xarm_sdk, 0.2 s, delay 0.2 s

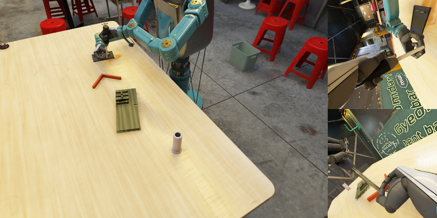R 547 -57 78, -34 92 -19, 94 34 -3, 0, tips 17 39 106, 19 51 108, 7 45 63. L 587 -12 226, 92 0 -40, -10 97 -22, 0, tips 67 -95 78, 21 -31 73, 5 -29 62. Base. Camera 839 1181 833, -36 -61 -71, -87 50 1
right.set_servo_cartesian([547.0, -57.5, 78.2, -170.7, -78.7, 100.7])
right.set_gripper_position(0)
right.move_thumb(17.4, 39.0, 105.8)
right.move_index(19.3, 51.4, 107.7)
right.move_middle(6.7, 44.9, 62.8)
left.set_servo_cartesian([587.3, -11.8, 225.9, -151.2, 63.0, -148.2])
left.set_gripper_position(0)
left.move_thumb(67.5, -95.3, 78.1)
left.move_index(20.8, -31.2, 72.6)
left.move_middle(4.6, -29.3, 62.4)
base.move(0.0, 0.0, 0.0)

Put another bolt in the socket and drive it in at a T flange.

right.set_servo_cartesian([547.0, -57.0, 79.4, -171.1, -78.6, 101.1])
right.move_thumb(18.0, 43.0, 103.9)
right.move_index(20.3, 47.6, 105.0)
right.move_middle(6.6, 44.9, 63.3)
left.set_servo_cartesian([583.2, 1.0, 220.8, -155.1, 58.8, -136.9])
left.move_thumb(64.7, -95.6, 79.9)
left.move_index(21.1, -31.4, 64.8)
left.move_middle(5.3, -34.9, 57.4)
base.move(0.1, 0.0, 0.0)
